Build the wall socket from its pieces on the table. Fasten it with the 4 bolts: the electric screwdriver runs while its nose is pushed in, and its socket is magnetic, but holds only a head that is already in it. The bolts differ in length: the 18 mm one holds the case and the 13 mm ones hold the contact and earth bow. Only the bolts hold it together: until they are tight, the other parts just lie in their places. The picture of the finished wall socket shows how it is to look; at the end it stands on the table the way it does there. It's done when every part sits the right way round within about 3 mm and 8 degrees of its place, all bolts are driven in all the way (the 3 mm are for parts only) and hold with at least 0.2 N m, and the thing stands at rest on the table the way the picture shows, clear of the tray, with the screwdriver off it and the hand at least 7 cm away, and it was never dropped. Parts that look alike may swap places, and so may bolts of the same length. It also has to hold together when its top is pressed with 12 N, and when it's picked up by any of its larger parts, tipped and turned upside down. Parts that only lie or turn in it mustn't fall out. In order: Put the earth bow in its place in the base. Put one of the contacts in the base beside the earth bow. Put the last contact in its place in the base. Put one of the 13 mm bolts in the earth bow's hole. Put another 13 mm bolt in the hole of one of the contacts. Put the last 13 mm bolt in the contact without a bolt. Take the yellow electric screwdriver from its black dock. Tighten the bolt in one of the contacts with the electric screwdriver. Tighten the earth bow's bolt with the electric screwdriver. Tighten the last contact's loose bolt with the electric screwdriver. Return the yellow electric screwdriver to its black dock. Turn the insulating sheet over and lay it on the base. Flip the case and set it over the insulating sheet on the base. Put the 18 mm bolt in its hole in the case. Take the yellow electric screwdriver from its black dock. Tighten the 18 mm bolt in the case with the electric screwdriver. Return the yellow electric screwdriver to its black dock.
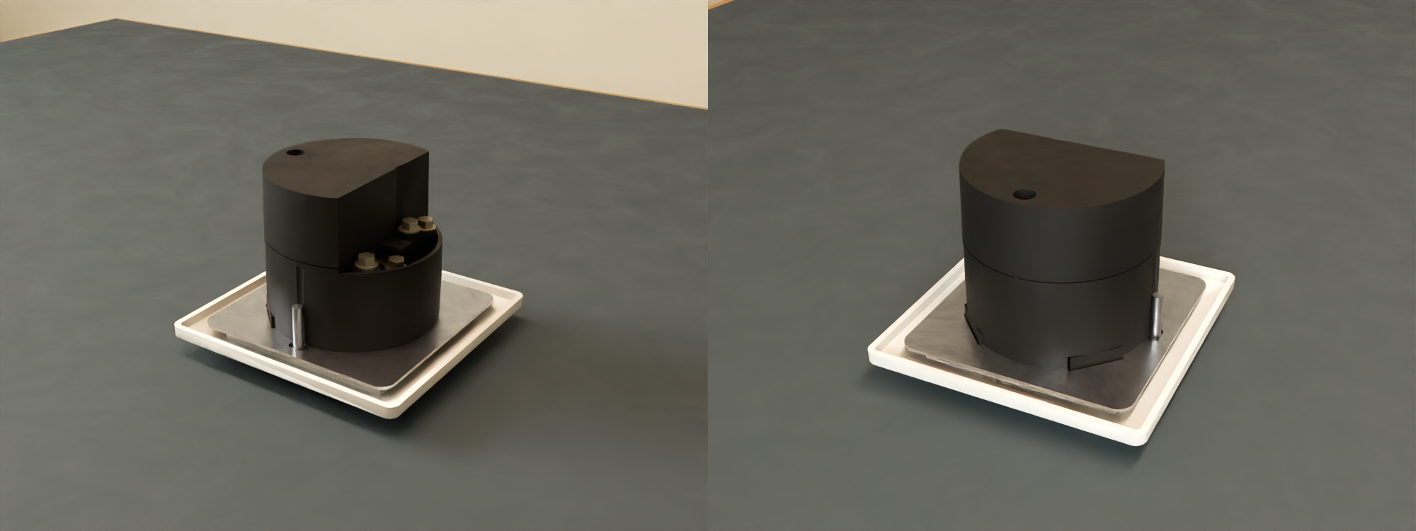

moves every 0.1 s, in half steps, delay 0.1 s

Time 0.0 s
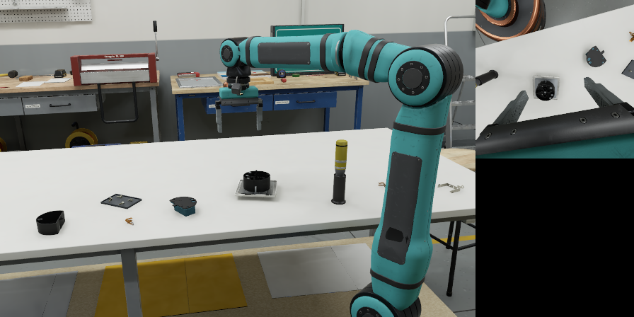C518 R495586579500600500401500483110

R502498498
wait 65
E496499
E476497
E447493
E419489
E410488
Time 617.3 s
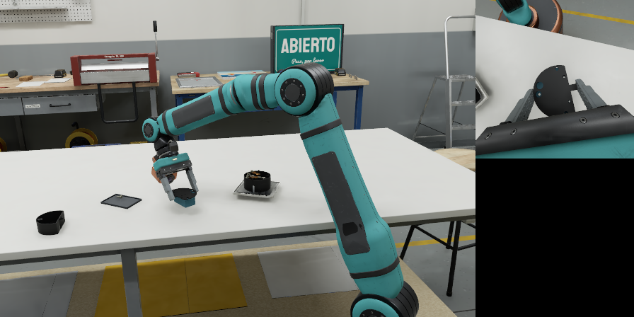C518 R451637574536583457424500435080

R500490494512514510500
R498488493520522517500
R497490495526528518500
R494490495529530519500
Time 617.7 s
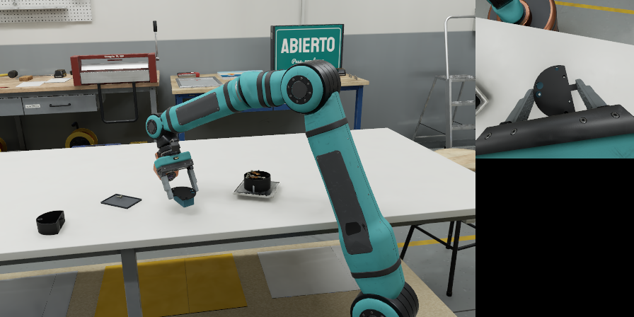C518 R450636573525589462417500444080

R493492496531532518500
R493494496532532517500
R495496497533532516500
R496498498533532514500
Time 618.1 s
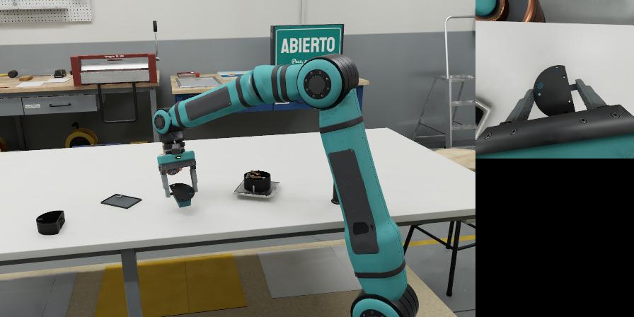C518 R449635573510597476408500460080

R496498498536532513500
R496496499536532511500
R497496497537530510500
R498496499535530507500
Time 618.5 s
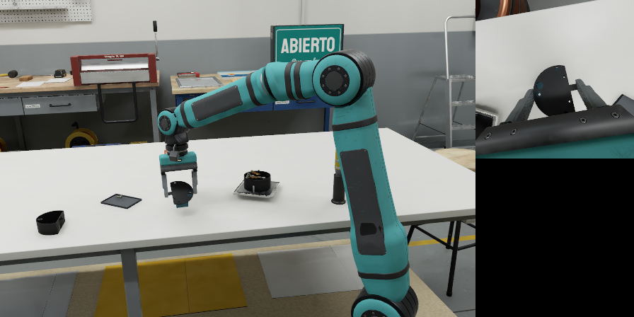C518 R448635573502600493403500476080

R500496498536530506500
R502496498536532504500
R502496498536532503500
R502498498536532501500
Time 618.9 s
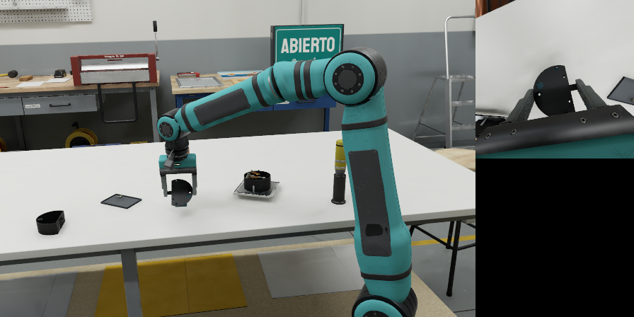C518 R448635573499599513400500494080

R502498498536532499500
R504498498536532497500
R506498496536532496500
R508502497536532494500
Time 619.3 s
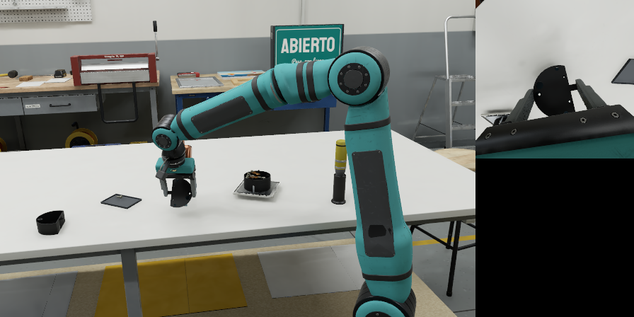C518 R448635572505593536401500515080

R506504497535530492500
R505508497533528491500
R503512497525522492500
R503516497517516493500
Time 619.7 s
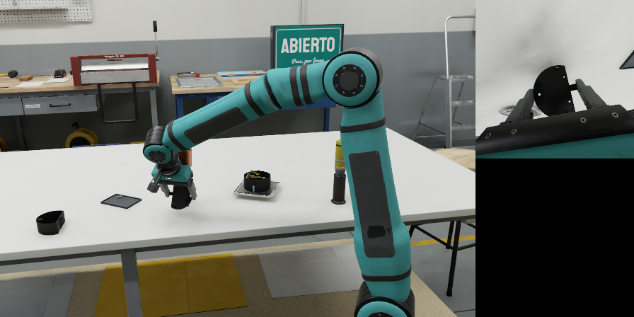C518 R449637572516585551405499531080

R504518499
R502518499
R501514497
R501510497
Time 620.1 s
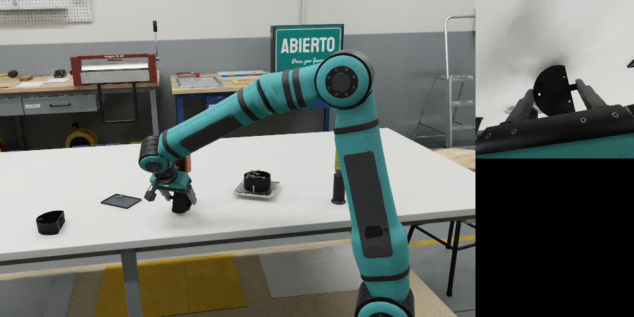C518 R449640572520582553406500535080

hold
hold
hold
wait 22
R502498499502500499514
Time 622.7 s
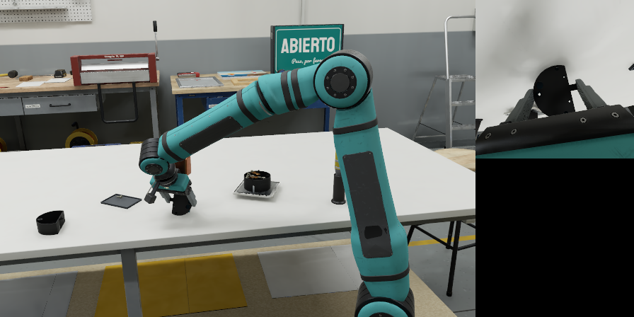C518 R449641572520583553406500535080

hold
hold
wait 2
R501492497
R500486494
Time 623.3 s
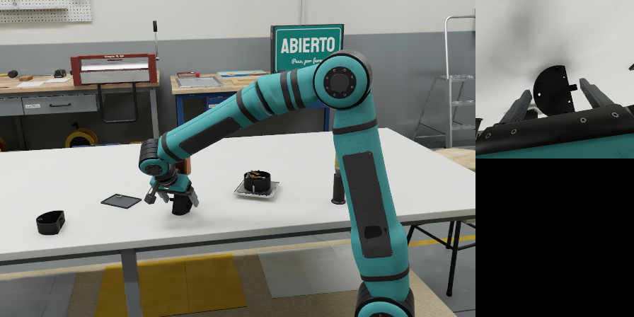C518 R449642572520582554406500535094

R498468488499500503500
R496446484497500503500
R495420487491500503500
R497400493485500506500
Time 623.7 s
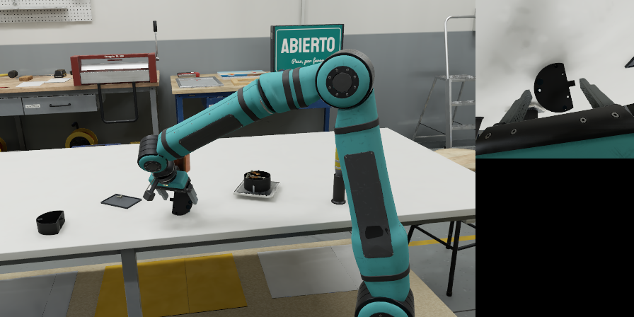C518 R448636570519583553406500535094

R500388500476500509500
R502386506468500512460
R505396509461500515460
R506410511457500516464
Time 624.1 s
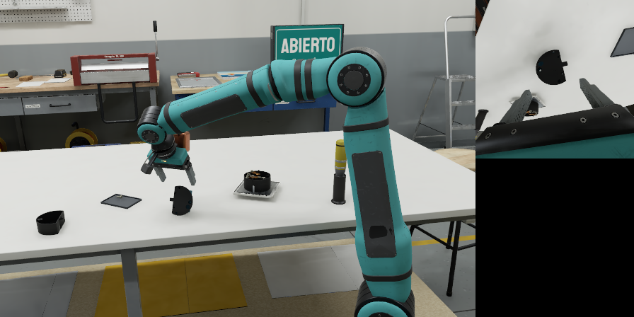C518 R448620570516589543406500535086

R508432510455500517500
R508454510455500517500
R507474508456500519500
R505484509455500517500
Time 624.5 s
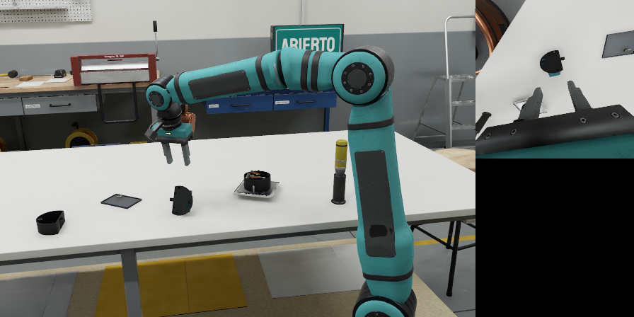C518 R449608572506599515406500535050

R504490509455498517500
R504494511455498517500
R507498512456500519500
R510498511456500518500
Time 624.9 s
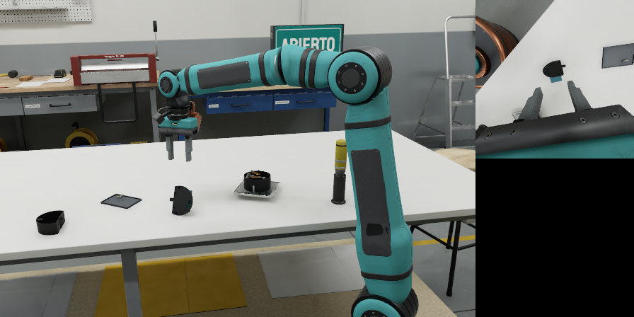C518 R449607574497600492406500534050

R511500513455500517500
R509502512455500517500
R509504512455500517500
R508508510455500517500
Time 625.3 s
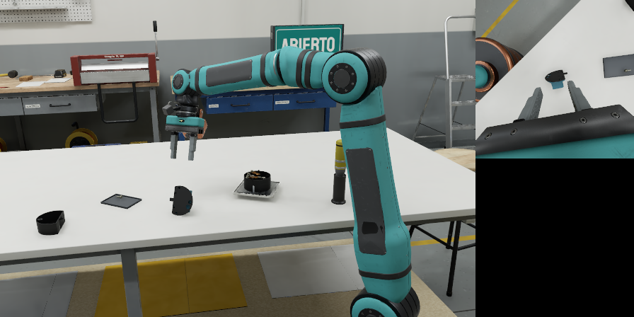C518 R450607576487594467406500535050

R506520511455500517500
R505534513455500517500
R507554512455500517500
R509572514455500517500
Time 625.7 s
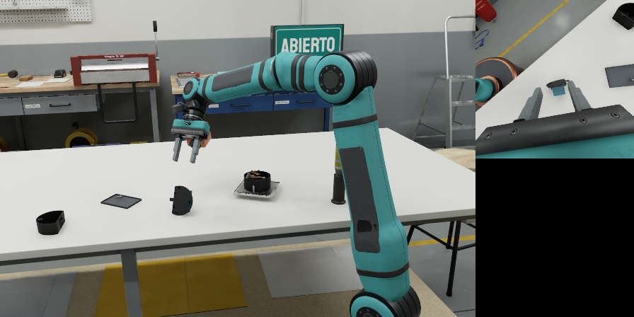C518 R451611578479580444406500535050

R509590514459500515500
R509602512464500513500
R505594509472500510500
R506572504479500508500
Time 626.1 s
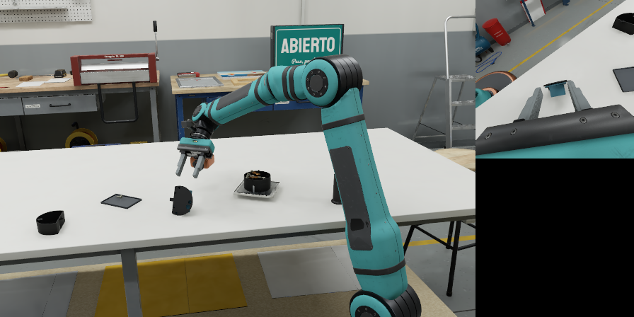C518 R452627581472560425406500535050

R505542502
hold
hold
hold
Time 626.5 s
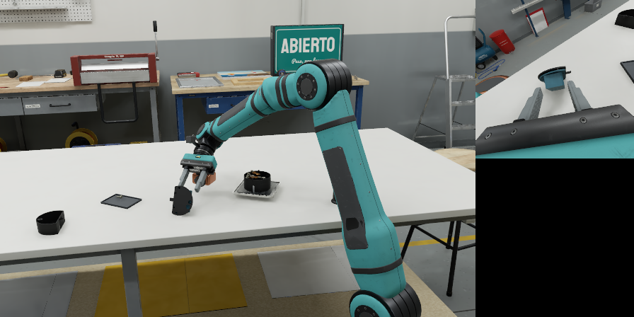C518 R453635582471554421406500535050

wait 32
R501498497
R499502492
R496510484498500501500
R494518477
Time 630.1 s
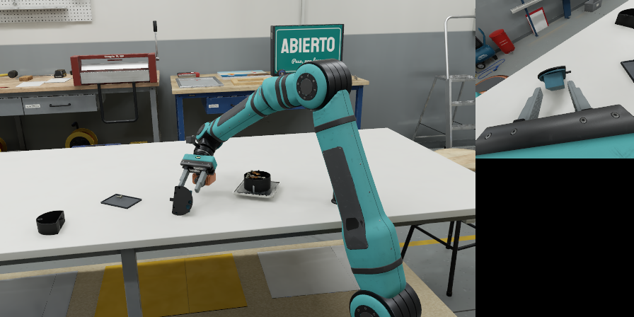C518 R453635581471554421406500535050

R492522473499500503503
R492520473
R494514479501500502497
R496506484500500500500
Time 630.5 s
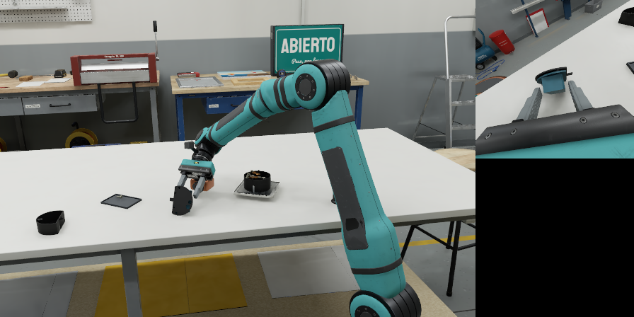C518 R451639577470553421406499535053

R498502490
hold
hold
R502498499500500500497
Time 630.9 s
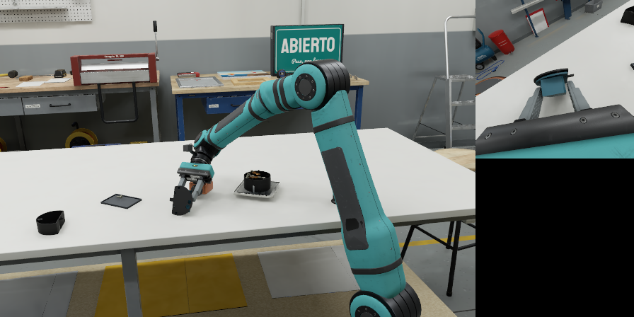C518 R450640575470553421406499535048

hold
R502496499500500500460
R501496497500500500460
R501496497500500500490
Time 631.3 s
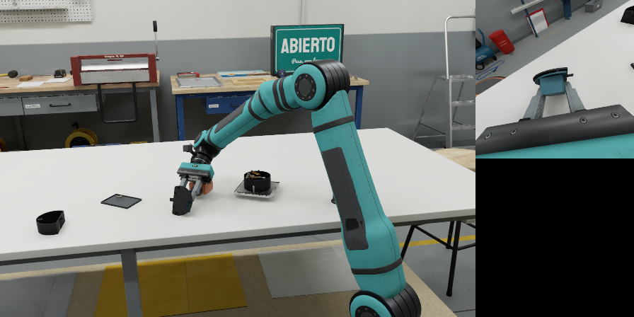C518 R450640576470553421406500535037

R502496499500500500490
R502496499501500502490
R502490499
R502482499
R502470499
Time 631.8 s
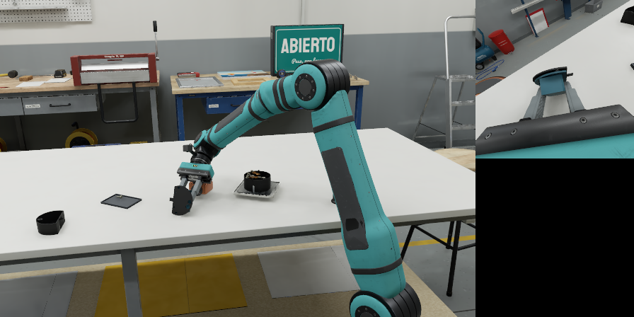C518 R450640575470553421406499535037

R503462501
R502460499
R502466499
hold
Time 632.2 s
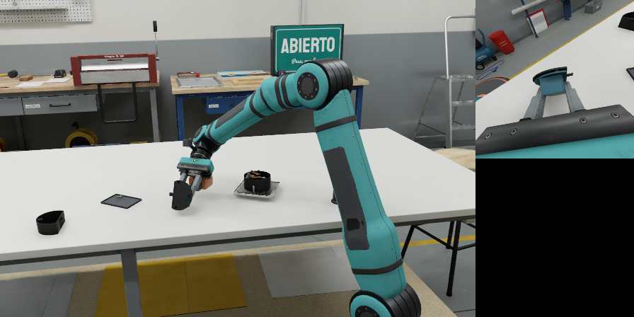C518 R450634576470553421406499535037

hold
hold
R501496497
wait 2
R502496499
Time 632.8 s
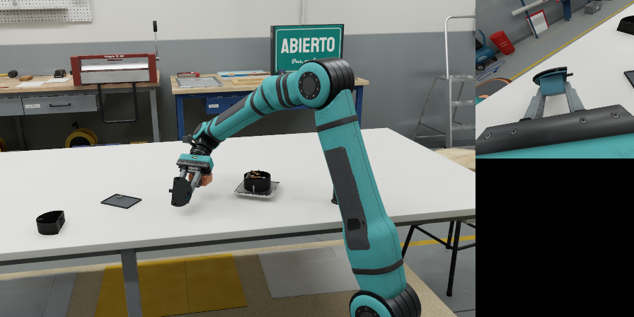C518 R450633576470553421406499535037

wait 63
R504492500502500499500
R512482504508500497500
R522468509515500494500
R535452513526500490500
R544444516536500487500
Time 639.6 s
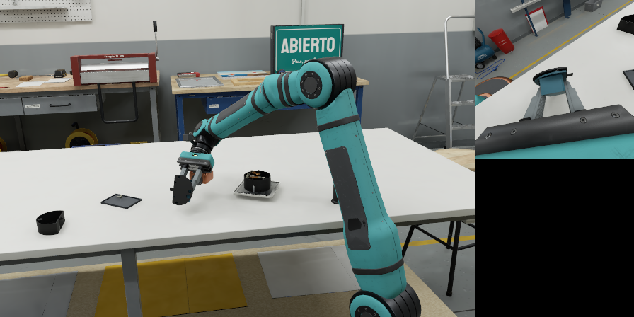C518 R452631576471556423406499535037

R550444520541498485500
R553450523545498483500
R555462527545498484500
R555470529547498483500
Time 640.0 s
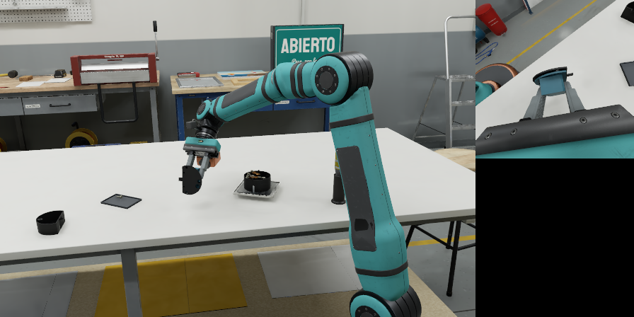C518 R459622580477574437406499534037

R556476531547498483500
R556480531547498483500
R555484529547498483500
R554486528547498484500
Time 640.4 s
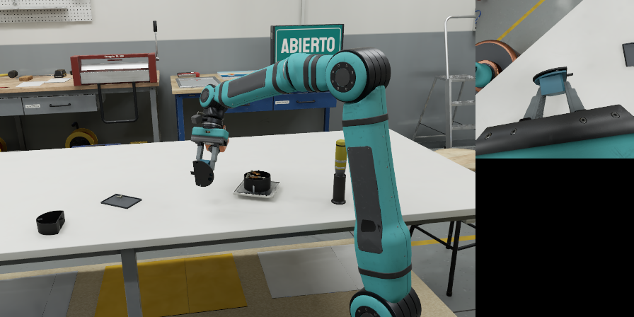C518 R468618585485590459406499533037

R555490530547498484500
R555492530547498484500
R553492531547498484500
R554488528547498484500
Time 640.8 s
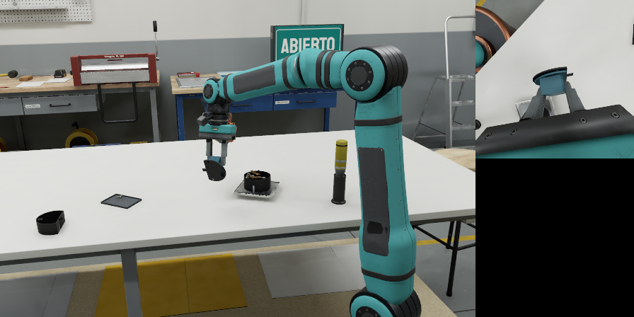C518 R478616591495599487405500532037

R554488528547498484500
R556486530547498484500
R556488530548498484500
R556488530548498485500
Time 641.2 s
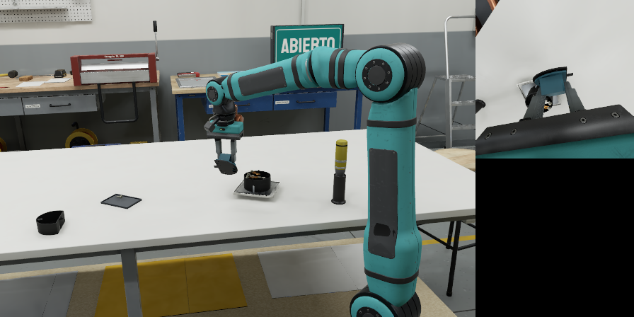C518 R487615596504599514405500530037

R556488530548498485500
R556492530548498485500
R556496531548498485500
R555504529548498485500
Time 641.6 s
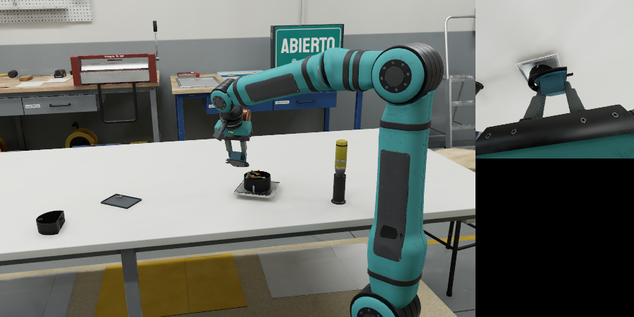C518 R495613601511592537404500529037

R556512527548498485500
R555522523546498486500
R555534523546498486500
R548540521542498487500
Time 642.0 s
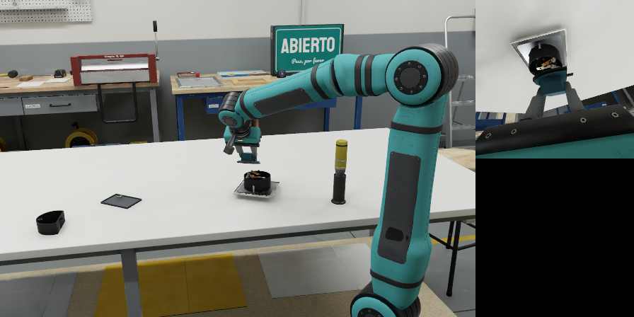C518 R504615606518578560404500528037

R537540518534498490500
R524532512523498493500
R514520506
R507512502506500498500
